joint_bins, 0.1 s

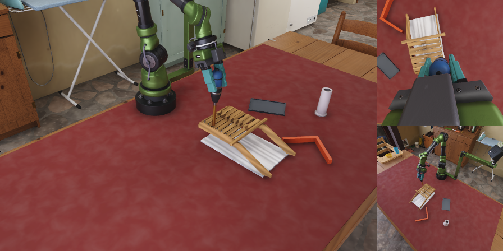R joints -26 -12 -28 120 -20 55 -17, 357 -28 247, 40 0 -92, 4 -100 1, 40. Camera 985 -755 771, -59 56 -58, 69 73 1

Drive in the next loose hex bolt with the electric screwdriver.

128 128 128 129 128 127 128 1
